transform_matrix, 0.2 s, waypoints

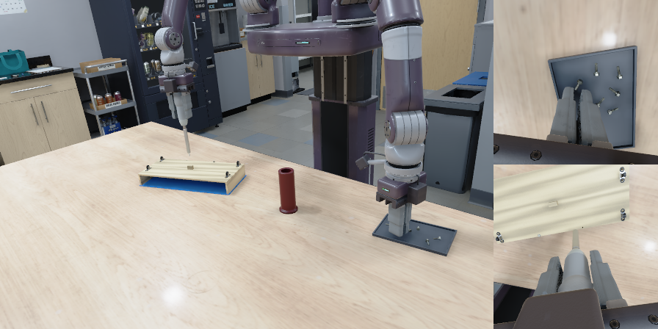R 435 -189 201, 0 1 -100, 43 -90 -1, 35. L 366 492 24, 0 0 -100, -98 18 0, 8. Base. Camera 1031 804 487, -59 -70 -39, -73 67 -10
right matrix: 0.904 0.428 0.002 0.435 0.428 -0.904 0.007 -0.189 0.005 -0.005 -1.000 0.201; gripper: 0.035
left matrix: -0.176 -0.984 -0.004 0.366 -0.984 0.176 -0.001 0.492 0.002 0.003 -1.000 0.024; gripper: 0.008
base: 0.000 0.000 0.000

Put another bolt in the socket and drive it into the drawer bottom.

right matrix: 0.904 0.429 0.002 0.434 0.429 -0.903 0.007 -0.189 0.005 -0.006 -1.000 0.202; gripper: 0.000
left matrix: -0.177 -0.984 -0.002 0.366 -0.984 0.177 0.000 0.490 0.000 0.002 -1.000 0.017; gripper: 0.009
